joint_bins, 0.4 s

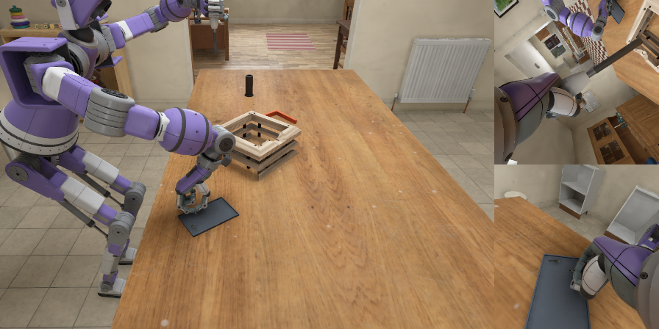R joints 121 47 -117 78 92 -99 -158, 474 -385 11, 12 -24 -96, -97 -25 -6, 0, tips 18 39 106, 19 52 108, 7 43 70, -10 41 62. L joints 130 65 -71 116 97 -25 -82, 578 122 460, 97 -23 -6, 23 97 3, 0, tips 35 -64 102, 20 -38 68, 5 -37 67, -10 -33 63. Torso joints 345. Base. Camera 605 -1076 638, 2 83 -56, 100 -2 1

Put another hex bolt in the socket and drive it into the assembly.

131 127 139 127 146 119 135 0 128 128 128 128 128 128 128 128 128 128 128 128 125 122 128 127 127 131 129 0 128 128 128 128 128 128 128 128 128 129 127 128 128 128 128 128
